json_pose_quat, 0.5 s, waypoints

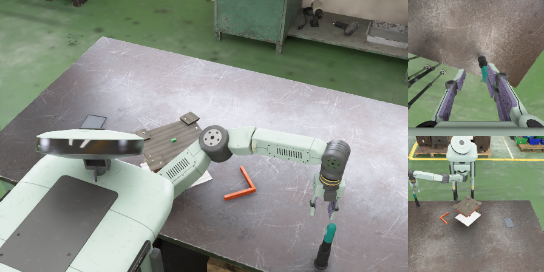R 506 -538 256, -2 0 -100, 34 -94 0, 44. Base. Camera -470 -560 1448, 67 29 -69, 39 -92 -1
{"arm": {"position": [0.506, -0.538, 0.256], "rotation": [0.001, 0.985, 0.171, -0.008], "gripper": 0.044}, "base": [0.000, 0.000, 0.000]}

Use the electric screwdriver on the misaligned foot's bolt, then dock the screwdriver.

{"arm": {"position": [0.488, -0.579, 0.252], "rotation": [-0.001, 0.980, 0.198, -0.003]}}
